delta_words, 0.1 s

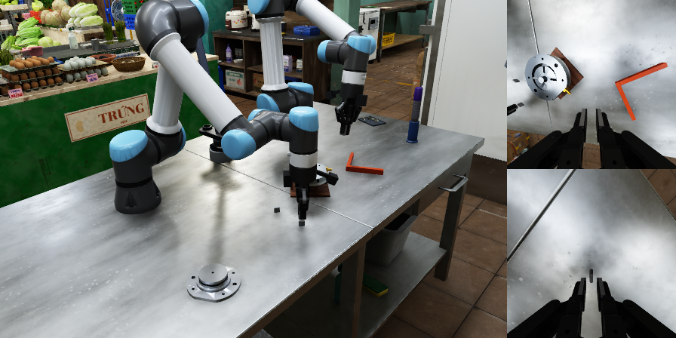R 113 617 1005, -1 100 1, -2 1 -100, 16. L 294 489 1318, -14 98 -15, 71 20 67, 13. Camera 673, -2 43 90, 100 4 0

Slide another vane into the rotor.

R down 1 tipaway 0 L right 36 up 17 away 31 tipnear 2 ccw 1 tipleft 3
